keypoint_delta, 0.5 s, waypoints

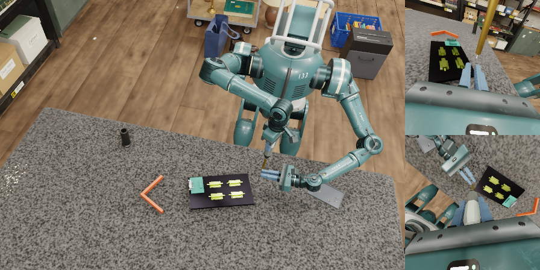R 300 1055 783, 0 100 0, -67 0 -74, 27. L 310 1256 778, -93 20 32, 32 0 95, 10. Base. Camera 1359, 3 79 62, 100 -3 0

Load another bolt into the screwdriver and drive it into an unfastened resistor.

R462508484482501480518501520 L535496490502506503501514495
